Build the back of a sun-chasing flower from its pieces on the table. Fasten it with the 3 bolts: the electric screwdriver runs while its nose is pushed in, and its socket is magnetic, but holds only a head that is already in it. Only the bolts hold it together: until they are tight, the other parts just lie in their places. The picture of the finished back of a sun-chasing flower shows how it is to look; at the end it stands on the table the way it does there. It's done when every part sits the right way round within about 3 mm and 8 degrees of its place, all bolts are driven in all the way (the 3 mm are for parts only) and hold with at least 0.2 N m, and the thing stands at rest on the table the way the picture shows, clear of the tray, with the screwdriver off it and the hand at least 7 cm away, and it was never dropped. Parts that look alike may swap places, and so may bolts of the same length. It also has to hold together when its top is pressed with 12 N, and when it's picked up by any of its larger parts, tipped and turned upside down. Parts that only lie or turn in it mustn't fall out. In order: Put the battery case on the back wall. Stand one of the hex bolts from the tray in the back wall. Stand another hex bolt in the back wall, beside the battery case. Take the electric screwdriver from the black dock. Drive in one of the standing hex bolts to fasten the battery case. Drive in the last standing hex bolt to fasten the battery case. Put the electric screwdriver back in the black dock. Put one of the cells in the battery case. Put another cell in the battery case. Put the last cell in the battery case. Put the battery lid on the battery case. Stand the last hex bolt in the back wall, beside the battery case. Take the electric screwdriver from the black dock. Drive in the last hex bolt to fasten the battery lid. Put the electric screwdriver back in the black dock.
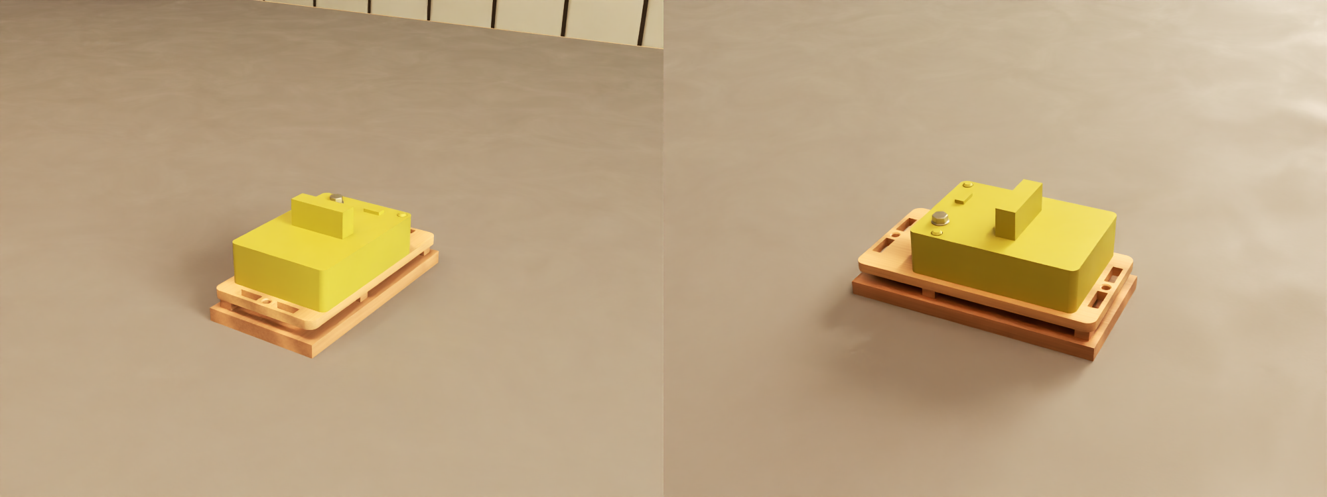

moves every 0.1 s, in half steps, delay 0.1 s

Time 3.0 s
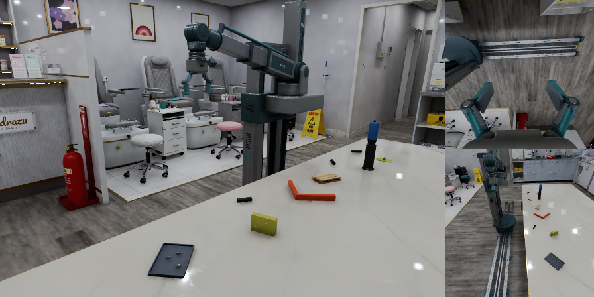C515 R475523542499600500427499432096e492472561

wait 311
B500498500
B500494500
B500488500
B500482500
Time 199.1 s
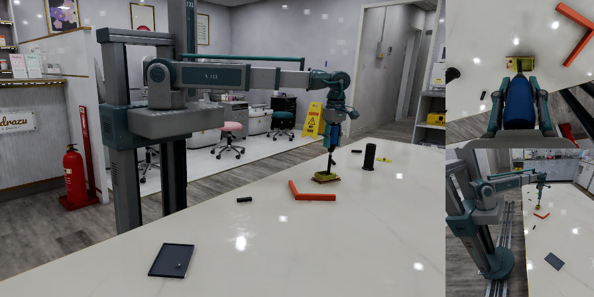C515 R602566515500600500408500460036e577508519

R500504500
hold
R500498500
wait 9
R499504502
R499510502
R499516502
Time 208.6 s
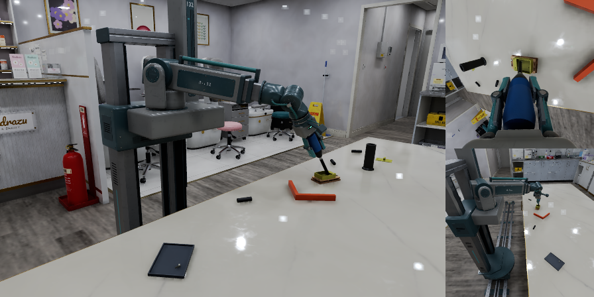C515 R586570508550584522423555466036e534518504

hold
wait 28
R500498500
R503494502499500504500
R508488503497500508500
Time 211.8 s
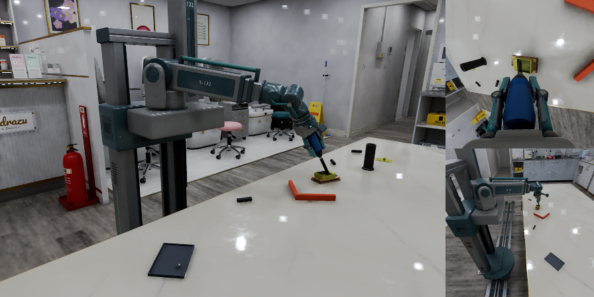C515 R586569508550584522423554466036e534518504

R517478508492500517500
R524468512488500524500
R533462516487500533500
R542458518484500539500
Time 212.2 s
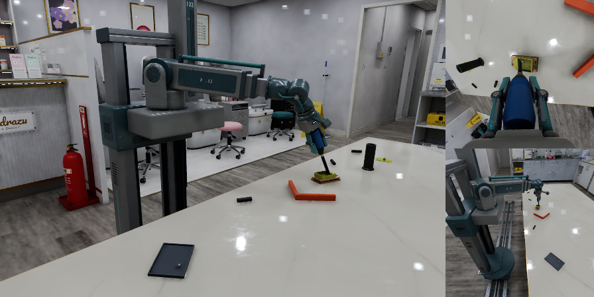C515 R589566510542589518419546464036e539514506

R551462520482500542500
R557466522481500543500
R564472525482502539500
R570478528484502536500
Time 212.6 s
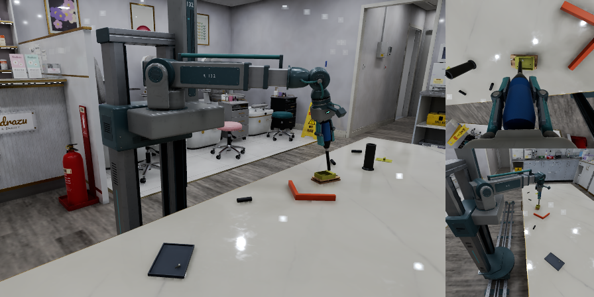C515 R596561513521597510411523461036e557506511

R574486529486500530500
R574494529488500524500
R565498524491500518500
R551498520494500513500
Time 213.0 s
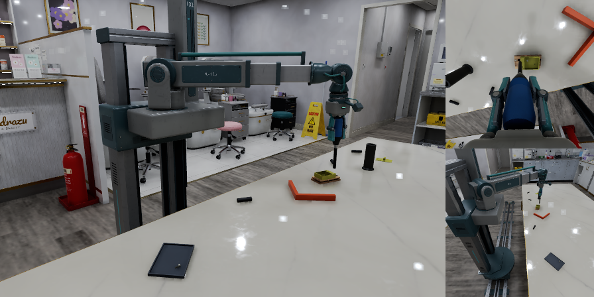C515 R609559518503600502408504460036e582502520

R531498512
hold
hold
hold
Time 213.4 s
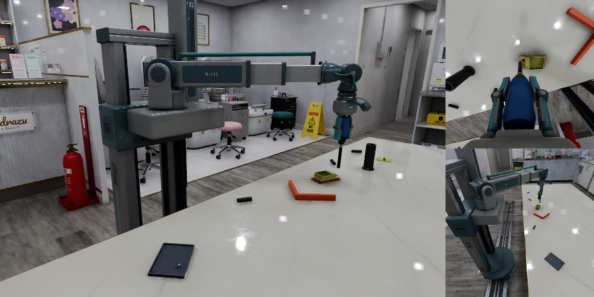C515 R613559519500600500408500460036e588502521

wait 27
R500500500
R500506503
R499518504
R498530503
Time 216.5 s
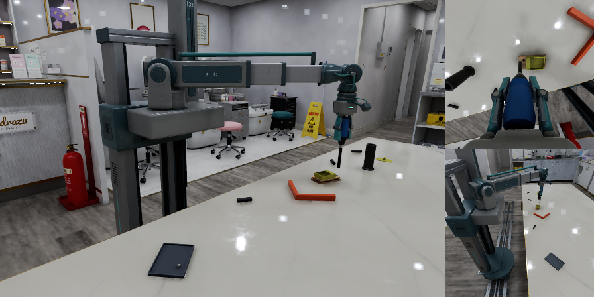C515 R613560519500600500408500460036e588503521

R496536502
R496532502
R499524502
R500516500
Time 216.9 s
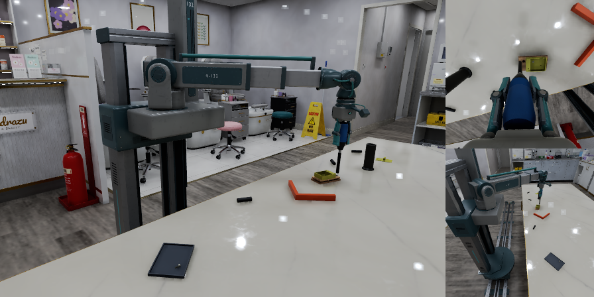C515 R613565520500600500408500460036e588507522

R500512500
R498510499
R498508499
R500512500
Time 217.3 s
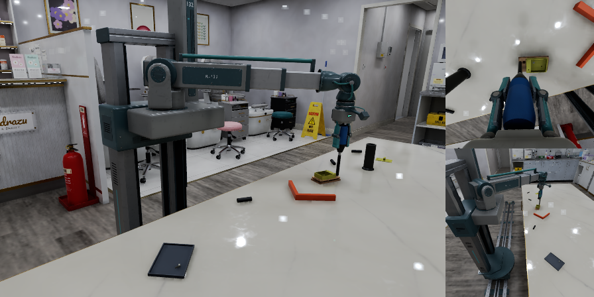C515 R613567520500600500408501460036e587509522

R500514500
hold
hold
hold
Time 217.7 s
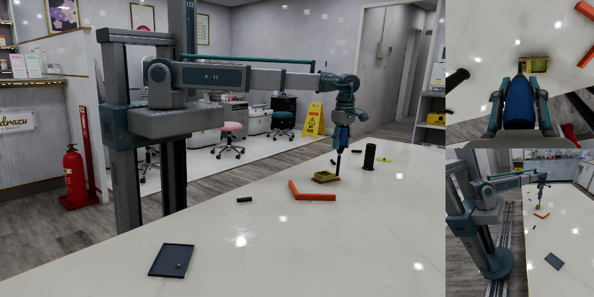C515 R613568520500600500408500460036e587510522

R501500498
R501492498
R501484498
R500474500
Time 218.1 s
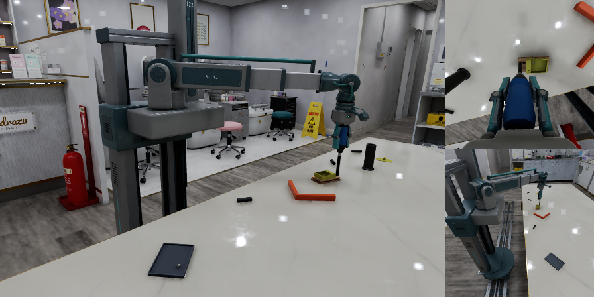C515 R613567520500600500408500460036e588510522

R497460500
R493448499
R480450497
R462460493
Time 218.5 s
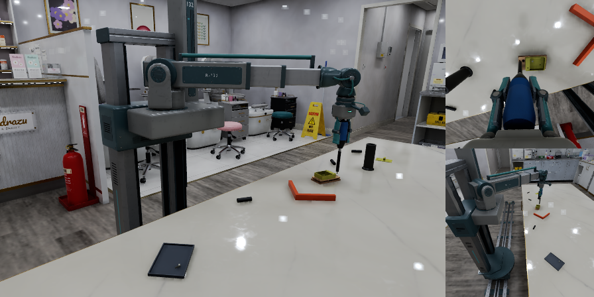C515 R612562519500600500408500460036e587506522

R443476488
R430486485
R426494484
R429502487
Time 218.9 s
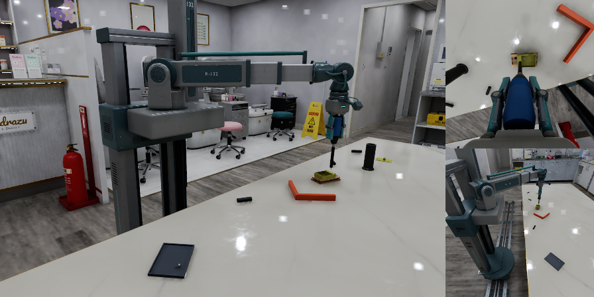C515 R602558517500600500408500460036e577502520

R440510488
R461520492
R478522495
R491522498
